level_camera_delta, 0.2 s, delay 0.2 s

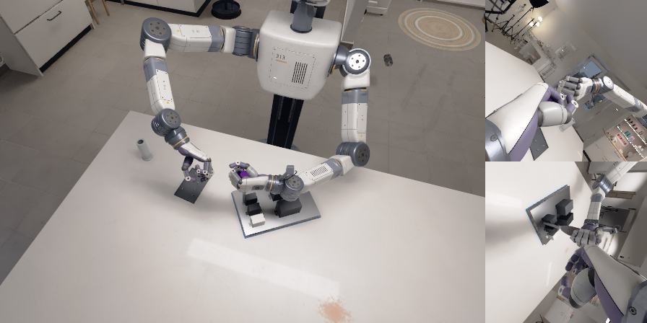R -131 793 449, -1 60 -80, 97 21 15, 4, tips 17 33 107, 18 61 108, 6 43 74, -10 40 66, -21 39 60. L -24 781 519, -69 -7 72, 72 10 69, 0, tips 41 -65 100, 20 -38 74, 5 -38 74, -10 -36 72, -25 -39 72. Base. Camera 1784, 2 83 56, 100 -2 0

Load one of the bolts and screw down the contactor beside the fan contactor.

R500500500500500500501t500500500i500500500m500501500r500500500l500500500 L500504500499500499500t492499501i500496478m501497477r500494473l502499473 B500500500
